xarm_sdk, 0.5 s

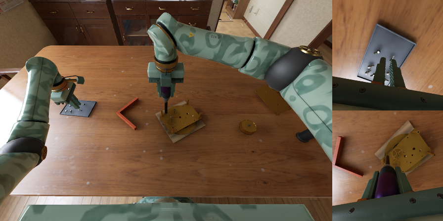R 501 0 169, -1 0 -100, -2 -100 0, 34. L 546 432 37, 0 0 -100, -99 -12 0, 11. Base. Head 0 55. Camera 167 0 532, 57 0 -82, 0 -100 0
right.set_servo_cartesian([500.8, -0.2, 168.6, -179.9, 0.4, -1.0])
right.set_gripper_position(261)
left.set_servo_cartesian([546.5, 431.8, 36.9, 179.9, -0.1, -83.3])
left.set_gripper_position(82)
base.move(0.0, 0.0, 0.0)
head.move(-0.1, 55.0)

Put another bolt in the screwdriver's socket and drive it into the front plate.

right.set_servo_cartesian([500.5, -0.3, 166.5, -180.0, 0.7, -0.9])
right.set_gripper_position(0)
left.set_servo_cartesian([555.5, 432.0, 36.8, 179.8, -0.1, -43.9])
left.set_gripper_position(66)
